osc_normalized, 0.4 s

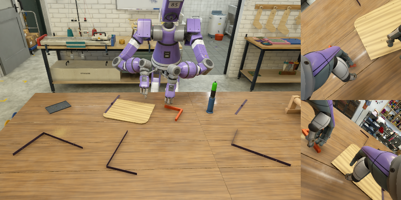R 465 -141 832, 0 1 -100, 100 0 0, 18, tips 15 24 124, 15 70 125, 7 43 74, -10 40 66. L 488 6 822, -47 -7 -88, -88 4 47, 29, tips 15 -25 124, 21 -69 125, 4 -69 126, -12 -70 122. Base. Camera 1752 -39 1547, -86 -5 -50, -6 100 2

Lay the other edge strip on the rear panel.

[-0.002, 0.003, 0.001, 0.006, 0.010, 0.000, 0.63, 0.000, 0.000, 0.000, 0.000, 0.000, 0.000, 0.000, 0.000, 0.000, 0.000, 0.000, 0.000, 0.000, 0.000, 0.000, 0.000, 0.000, 0.000, 0.38, 0.000, 0.000, 0.000, 0.000, 0.000, 0.000, 0.000, 0.000, 0.000, 0.000, 0.000, 0.000, -0.220, 0.329, 0.114]
